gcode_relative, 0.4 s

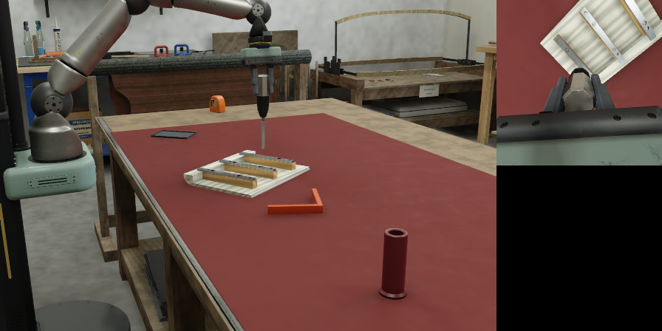R 624 -180 238, -1 -17 -98, -100 6 0, 33. Base. Camera -37 -1747 496, 35 90 -28, 93 -37 -2

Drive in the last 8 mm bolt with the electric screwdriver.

G91 G1 X-14.3 Y17.6 Z-13.9 A0.0 B0.0 C0.0 S0.0
